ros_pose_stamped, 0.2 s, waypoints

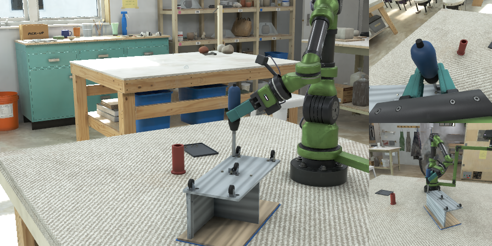R 323 22 242, 57 -63 -53, -74 -67 0, 32. Camera 1087 1149 540, -46 -85 -23, -88 48 -2
pose: {position: {x: 0.3227, y: 0.0220, z: 0.2424}, orientation: {x: 0.798, y: -0.356, z: 0.444, w: 0.198}}
gripper: {position: 0.0324}

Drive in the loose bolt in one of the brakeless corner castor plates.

pose: {position: {x: 0.3230, y: 0.0214, z: 0.2395}, orientation: {x: 0.797, y: -0.359, z: 0.443, w: 0.198}}
gripper: {position: 0.0002}
